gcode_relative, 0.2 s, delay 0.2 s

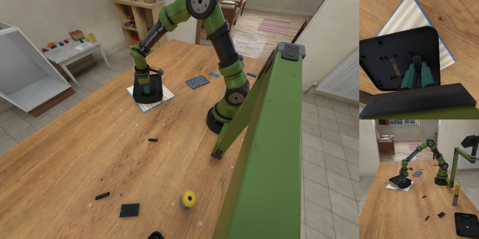R 450 50 73, 11 -6 -99, -60 79 -12, 17. Camera 16 436 537, 29 -51 -81, -87 -49 0

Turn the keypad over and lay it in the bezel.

G91 G1 X0.7 Y-0.4 Z-0.5 A1.8 B2.5 C0.1 S0.0
